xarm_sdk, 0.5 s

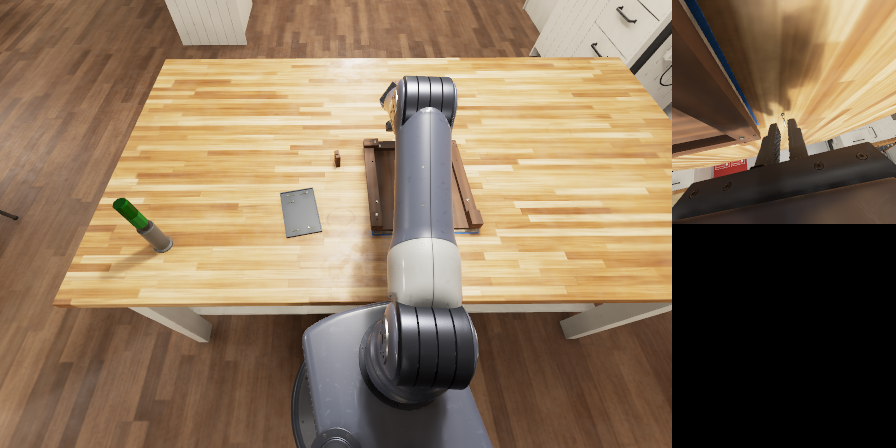R 674 -336 793, 4 -74 -67, 100 6 0, 13. Base. Camera 8 138 1481, 50 -11 -86, -22 -98 0
arm.set_servo_cartesian([674.1, -335.9, 793.1, -179.8, 47.7, 93.5])
arm.set_gripper_position(104)
base.move(0.0, 0.0, 0.0)

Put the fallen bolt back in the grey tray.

arm.set_servo_cartesian([675.9, -344.8, 780.1, -180.1, 47.8, 93.4])
base.move(0.0, 0.1, 0.0)
